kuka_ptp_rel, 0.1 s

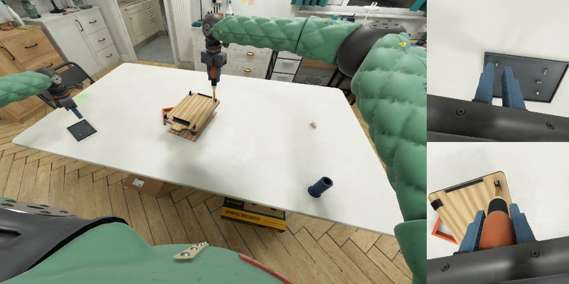R joints 98 4 -98 71 -81 87 81, 854 200 222, -1 -2 -100, -26 -96 3, 34. L joints 14 89 -26 82 90 -77 -39, 596 892 54, -1 1 -100, -52 -85 0, 13. Torso joints 608. Camera 138 27 603, 63 15 -76, 24 -97 0

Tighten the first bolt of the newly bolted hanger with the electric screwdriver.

R: PTP_REL {A1 0.07, A2 0.02, A3 0.04, A4 -0.01, A5 0.05, A6 0.07, A7 -0.03}
R: GRIP(0.0)
